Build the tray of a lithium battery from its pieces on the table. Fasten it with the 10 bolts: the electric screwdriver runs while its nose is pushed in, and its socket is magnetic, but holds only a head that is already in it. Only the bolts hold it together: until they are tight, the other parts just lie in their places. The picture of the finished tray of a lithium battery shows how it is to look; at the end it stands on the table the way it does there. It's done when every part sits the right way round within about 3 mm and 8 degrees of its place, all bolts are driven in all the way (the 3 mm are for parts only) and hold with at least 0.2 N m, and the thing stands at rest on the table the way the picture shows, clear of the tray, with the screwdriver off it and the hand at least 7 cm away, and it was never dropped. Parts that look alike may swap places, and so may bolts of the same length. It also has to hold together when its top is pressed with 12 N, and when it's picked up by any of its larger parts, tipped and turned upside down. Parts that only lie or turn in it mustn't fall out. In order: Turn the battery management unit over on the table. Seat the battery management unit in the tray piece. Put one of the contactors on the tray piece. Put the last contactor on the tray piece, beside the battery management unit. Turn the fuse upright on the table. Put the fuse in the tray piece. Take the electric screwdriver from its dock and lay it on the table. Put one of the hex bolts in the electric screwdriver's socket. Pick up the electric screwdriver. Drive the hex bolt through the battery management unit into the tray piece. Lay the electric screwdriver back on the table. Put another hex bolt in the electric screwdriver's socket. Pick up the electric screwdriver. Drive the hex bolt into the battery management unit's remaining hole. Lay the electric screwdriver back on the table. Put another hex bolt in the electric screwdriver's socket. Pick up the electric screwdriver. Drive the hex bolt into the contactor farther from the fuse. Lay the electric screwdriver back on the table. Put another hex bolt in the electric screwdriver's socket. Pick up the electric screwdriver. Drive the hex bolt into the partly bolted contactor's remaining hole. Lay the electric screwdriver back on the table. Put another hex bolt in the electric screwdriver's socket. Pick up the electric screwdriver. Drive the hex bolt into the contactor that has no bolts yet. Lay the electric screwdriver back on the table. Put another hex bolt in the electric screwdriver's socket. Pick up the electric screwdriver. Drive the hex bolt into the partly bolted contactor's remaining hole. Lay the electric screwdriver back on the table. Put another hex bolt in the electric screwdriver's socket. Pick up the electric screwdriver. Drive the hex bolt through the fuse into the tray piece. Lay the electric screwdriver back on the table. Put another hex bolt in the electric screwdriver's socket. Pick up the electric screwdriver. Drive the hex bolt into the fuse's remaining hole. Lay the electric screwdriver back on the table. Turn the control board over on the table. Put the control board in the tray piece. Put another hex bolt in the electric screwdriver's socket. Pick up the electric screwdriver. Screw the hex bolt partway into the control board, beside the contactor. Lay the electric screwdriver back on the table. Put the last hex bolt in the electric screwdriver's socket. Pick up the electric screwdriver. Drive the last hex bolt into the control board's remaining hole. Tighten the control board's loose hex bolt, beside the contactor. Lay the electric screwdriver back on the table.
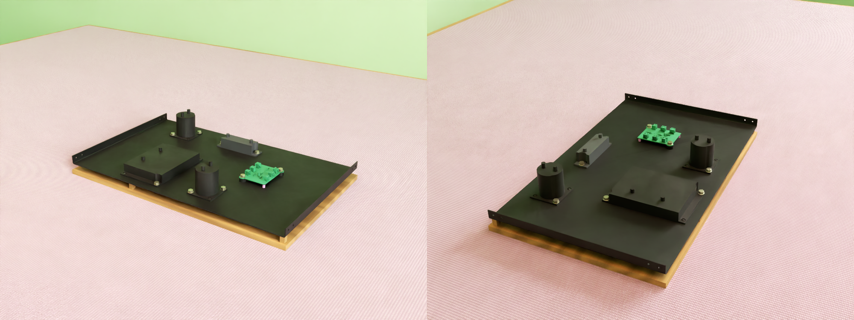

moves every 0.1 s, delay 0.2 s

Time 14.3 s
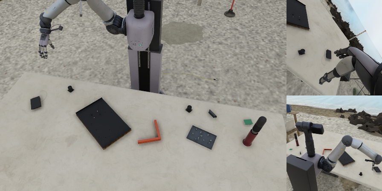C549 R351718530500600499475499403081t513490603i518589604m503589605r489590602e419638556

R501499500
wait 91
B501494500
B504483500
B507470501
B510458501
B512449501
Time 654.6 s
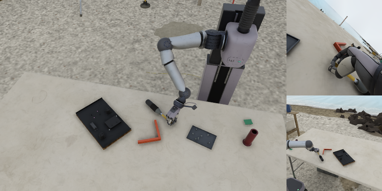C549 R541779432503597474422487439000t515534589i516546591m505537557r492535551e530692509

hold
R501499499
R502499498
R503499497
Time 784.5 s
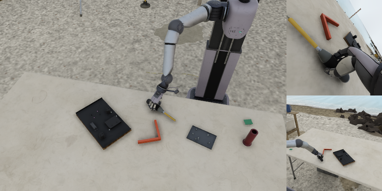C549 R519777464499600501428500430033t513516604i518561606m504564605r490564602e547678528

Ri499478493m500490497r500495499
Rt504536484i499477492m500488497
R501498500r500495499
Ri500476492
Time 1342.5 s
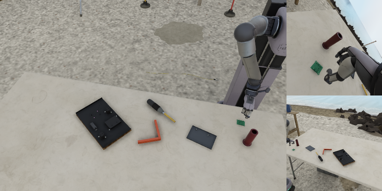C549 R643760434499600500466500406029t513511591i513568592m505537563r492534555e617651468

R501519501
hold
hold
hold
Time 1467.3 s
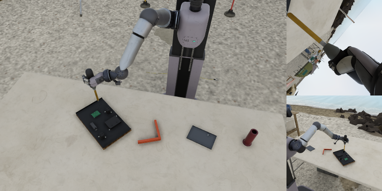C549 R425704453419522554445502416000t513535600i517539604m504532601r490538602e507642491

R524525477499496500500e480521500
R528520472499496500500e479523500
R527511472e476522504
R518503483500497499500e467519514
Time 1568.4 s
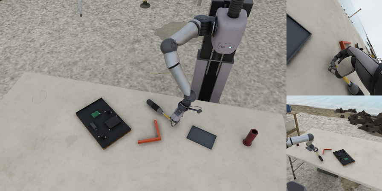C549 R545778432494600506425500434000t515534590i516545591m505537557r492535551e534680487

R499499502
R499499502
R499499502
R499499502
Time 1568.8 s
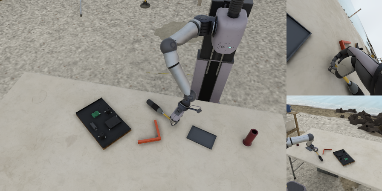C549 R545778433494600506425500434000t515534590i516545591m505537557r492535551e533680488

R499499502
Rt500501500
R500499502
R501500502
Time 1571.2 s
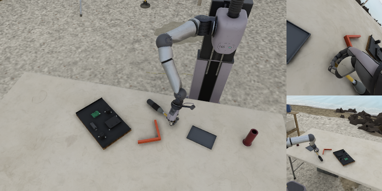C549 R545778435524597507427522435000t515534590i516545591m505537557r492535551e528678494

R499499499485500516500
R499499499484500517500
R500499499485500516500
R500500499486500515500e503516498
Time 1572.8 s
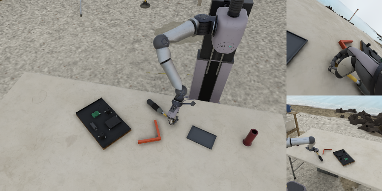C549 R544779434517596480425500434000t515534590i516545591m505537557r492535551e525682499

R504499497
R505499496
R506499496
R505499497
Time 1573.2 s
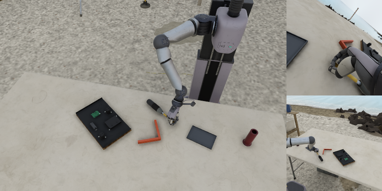C549 R545779433517596480425500434000t514534590i516545591m505537557r492535551e525682499

hold
Ri500499500
Rt500501499
hold
hold
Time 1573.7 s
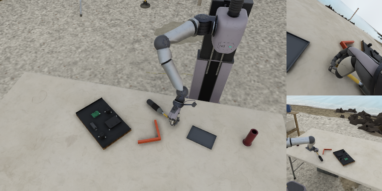C549 R546779432517596480425500434000t514535590i516545591m505537557r492535551e526682498

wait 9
R501497500501500501500
R502492498503500503500
R504486496506500506500
R504479496509500508500
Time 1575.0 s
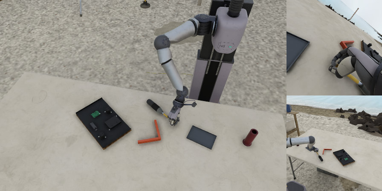C549 R546778432516597481425500434000t514535589i516545591m505537557r492535551e526682497

R504474497511500510500
R504471498513500512500
R505473499513500512500
R504482500
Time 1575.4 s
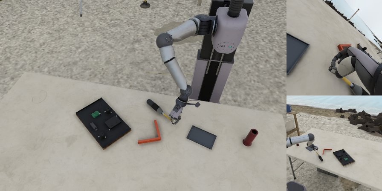C549 R547770431506600493425500434000t514535589i516545591m505537557r492535551e529674492

R502491500
hold
hold
hold
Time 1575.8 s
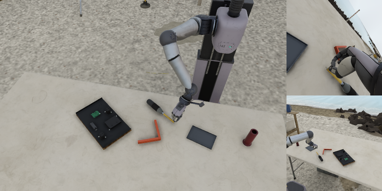C549 R547765431499600500425500434000t514535589i516545591m505537557r492535551e532670490

hold
hold
hold
hold
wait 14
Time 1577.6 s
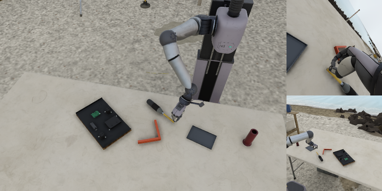C549 R547765431499600500425500434000t514535589i516545591m505537557r492535551e532670490

hold
hold
hold
hold
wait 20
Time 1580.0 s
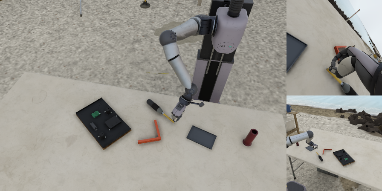C549 R547765431499600500425500434000t514535589i516545591m505537557r492535551e532670490

hold
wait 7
B498501500
B490505499
B477511499
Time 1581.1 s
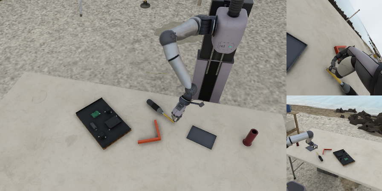C549 R547766431499600500425500434000t514535589i516545591m505537557r492535551e532670490

B464518498
B455523498
B451524498
B453523498
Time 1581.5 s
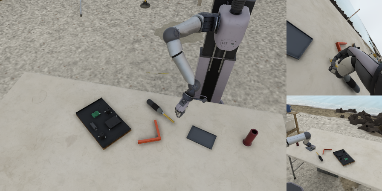C549 R557765444499600500425500434000t514535589i516545591m505537557r492535551e542670503

B460519498
B472514498
B486507499
R499502497501500500500
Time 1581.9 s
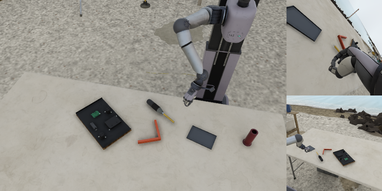C549 R569765460499600500424499435000t514535589i516545591m505537557r492535551e554670518

hold
hold
hold
hold
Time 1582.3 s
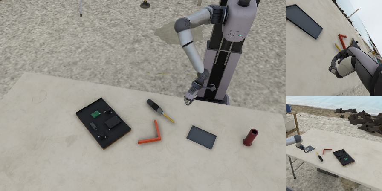C549 R568766460499600501424500435000t514535589i516545591m505537557r492535551e554670519

hold
hold
hold
hold
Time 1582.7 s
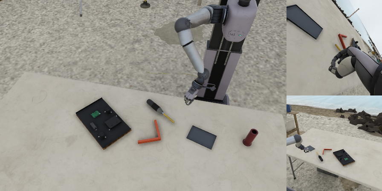C549 R569765460499600501424500435000t514535589i516545591m505537557r492535551e554670519

hold
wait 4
R492499501
R474498501
R456498502
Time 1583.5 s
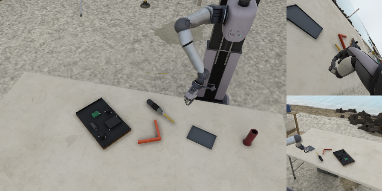C549 R568765460499600501424500435000t514535589i516545591m505537557r492535551e554670519

R447498504
R445497504
R446496503500499500500
R445495502e488502520
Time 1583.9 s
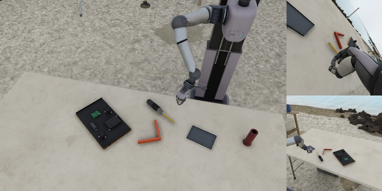C549 R552765461499600501424500435000t514535589i516545591m505537557r492535551e549669526

R443494502
R441494503
R441494503
R450495503
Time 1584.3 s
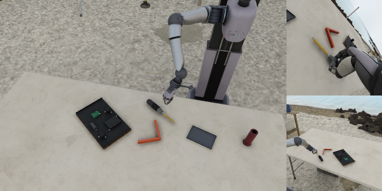C549 R535764462500600501425500434000t514535589i516545591m505537557r492535551e546669531

R469496502
hold
hold
hold
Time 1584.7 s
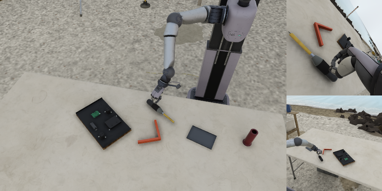C549 R519763462500600501425500434000t514535589i516545591m505537557r492535551e545670533

hold
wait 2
Rt500498503i499504505m500499504r500499501
Rt499486512i498517513m499500518r500497512
Rt500468515i499533514m498521541r499507537
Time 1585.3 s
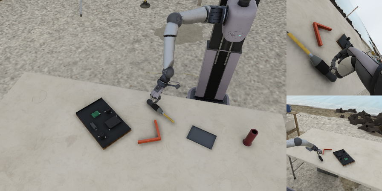C549 R519763462499600501425500434000t514534590i516545592m505537558r492535551e545670533

Rt499461511i501537508m498543544r498538550
Rt498470504i503527501m499551529r498553539
Rt499482498i503511499r499545516
Ri502505499m500518500
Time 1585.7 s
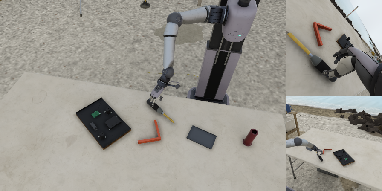C549 R519763462499600501425500434068t513497605i515585605m503572606r490562602e545670533

Rt500496499r500511498
Rr500507499
hold
hold
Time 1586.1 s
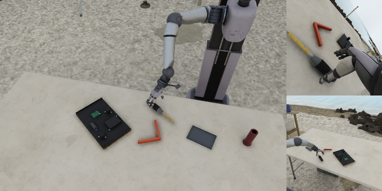C549 R519763462499600501425500434081t513490603i517588605m503590606r490588602e545670533

Rr500501500
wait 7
R501501501t500503501i500497501m500497500r500497500
R501511501t500511501i500488500m500488499r500488500
R501522501t500511501i500488500
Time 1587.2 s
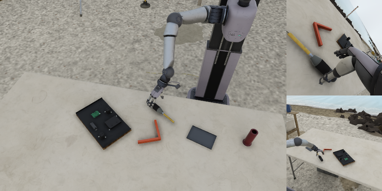C549 R519763462499600501425500434081t512490603i517587605m503589606r490589602e545670533

R501529501500501500500t500512500i500490499m500489500r500489500
R500529500t500508500i500499500m500498500
R500525500t501523499i500490501m500493500r500496500
R500520500t502536493i500481498m500488498
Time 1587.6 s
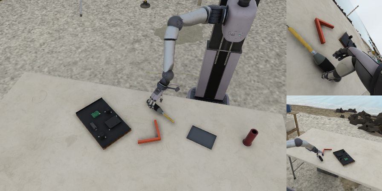C549 R518771463499600501424500435059t513504605i517574605m503576605r490576602e547675530

R500513501t500497500i501500500m500498500
Rt500485500
Rt500493501i500501500m500498501r500497500
Rt500499500i500501500r500495500
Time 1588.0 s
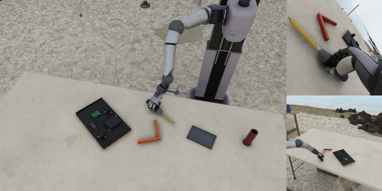C549 R518777463499600501424500435046t513512605i518570606m503572605r490574602e548679528

Rt500501500i500502500m500495500
Ri500504500m500495500r500495500
Rt500498500m500495500r500495500
Rm500495500r500495500
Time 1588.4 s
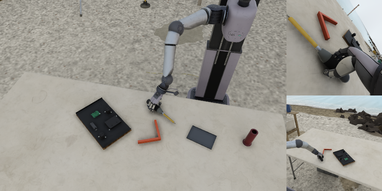C549 R518777463499600501424500435046t513510605i518571606m503567605r490570602e548679527

Ri500501500m500495500r500495500
R501499500m500495500r500495500
Rm500495500r500495500
Rt500506500i500497500m500499500r500499500
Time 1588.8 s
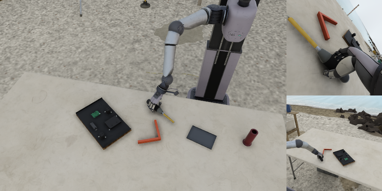C549 R518777463499600501424500435046t513509605i518573606m503561605r490563602e548679527

Rt501522496i500488499m500495498
Rt503535490i499480498m500492497
R501498501t503534488i499481497m500490496
Rt503534486i500482495m501481494r500492498
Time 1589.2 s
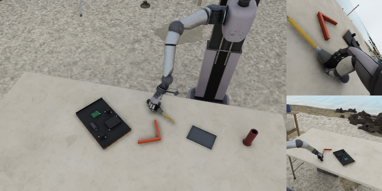C549 R518777463499600501424500435030t513519604i517563605m503561606r490563603e548679527

Rt501531488i500481495m501478493r500491498
Rt501531487i500480495m501478493
Rt500533486i500482495
Rt499535485m502482493r501495499
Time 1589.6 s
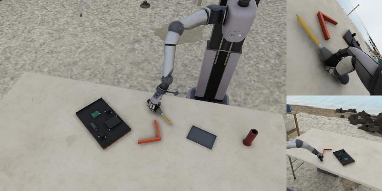C549 R518777463499600501424500435027t516520604i517561605m502558606r489559602e548679527

Rm502482493r501495499
hold
Rt498535484
hold
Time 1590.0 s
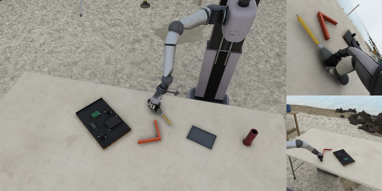C549 R518777463499600501424500435027t516519604i518560605m504558606r490558602e548679527

R502493500
R502482500
R503470500t498535484e493483512
R503459501
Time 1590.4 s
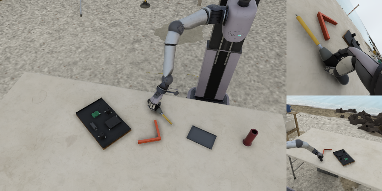C549 R518776462499600501424500435027t516520604i518560605m504558606r490559602e548679527

R503453501500500501500
R502450501502498502500
R502452500505494505500t498535485
R502458499510490509500
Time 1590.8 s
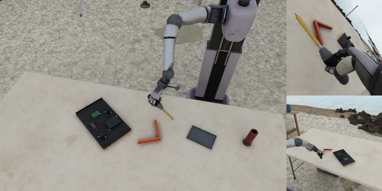C549 R519761462498600501425499434027t515520604i518560605m504558606r490559602e545669534

R503466499514485514500t498535485i499484495m500481492
R505475498518481520500
R506482499519478524500m501481492
R506487500519476527500t498535485
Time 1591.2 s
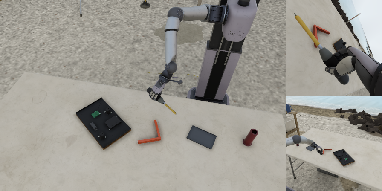C549 R518749462483597514436500423027t514520604i517560605m502558606r490559602e547661533

R506488501517475529500e513490486
R507489501515475530500
R507488502512475531500
R507488502510475532500
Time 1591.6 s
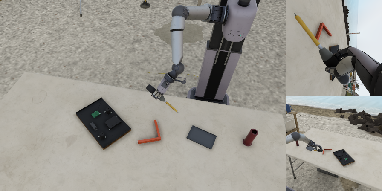C549 R519745462446581523461501408027t514519604i517560605m503558606r490559602e552656528

R507489502508475533500
R506490503506474533500t498535485e504501492
R505491503503474533500
R504491505500474533500
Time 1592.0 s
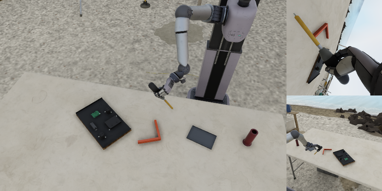C549 R519740462415551509490502400027t514520604i517560605m503558606r490559602e555655524

R504492505498475532500
R504494504496476530500
R503498503495479527500i501485496
R502503502495482521500
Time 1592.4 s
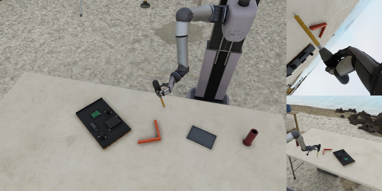C549 R520736462403515481520503402027t513520604i517560605m504558606r490559602e556658521

R502506502496487515500e499523494
R502505502497493508500m500481491
hold
hold
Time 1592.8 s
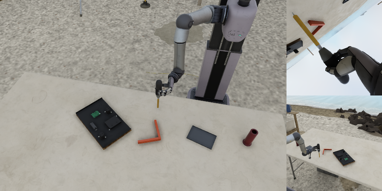C549 R520738462407494464536504407027t513520604i518560605m503558606r490559602e556665518

hold
hold
Ri499485496
hold
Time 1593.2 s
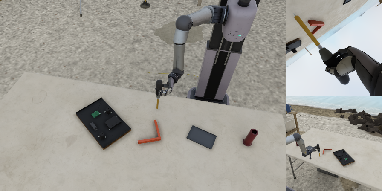C549 R521738462407493464536503407027t513520604i518560605m502558606r490559602e556666518

hold
Rt498534485
hold
Rm503481491
hold
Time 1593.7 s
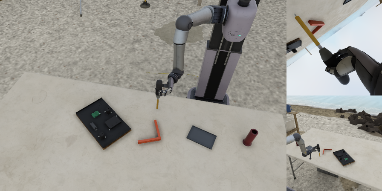C549 R520738463407493464536503407026t513520604i517560605m502558606r490559602e556666518

hold
Rt498535485m499481492
Ri499487496
Rt499535485
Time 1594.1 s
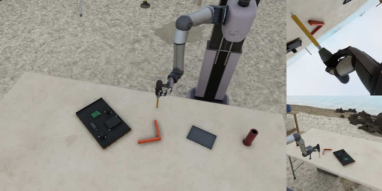C549 R520738463407493464536503407027t512519604i518559605m506558606r490559602e556666518

Rm501481491
Ri500486496
R503499499501500501500
R504500498502500502500
